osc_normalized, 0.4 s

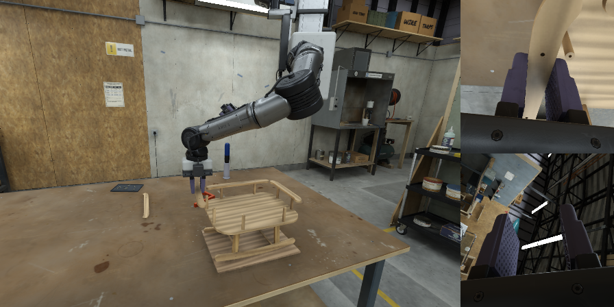R 385 -59 435, 0 100 0, -71 0 71, 42. L 402 501 219, 0 0 -100, -94 -35 0, 21. Base. Camera 220 1162 519, 11 -96 -25, -99 -12 3

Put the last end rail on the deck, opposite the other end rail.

[0.000, 0.000, 0.000, 0.000, 0.000, 0.000, 0.11, -0.069, 0.055, -0.036, 0.001, -0.001, 0.130, 0.66, 0.000, 0.000, 0.000]
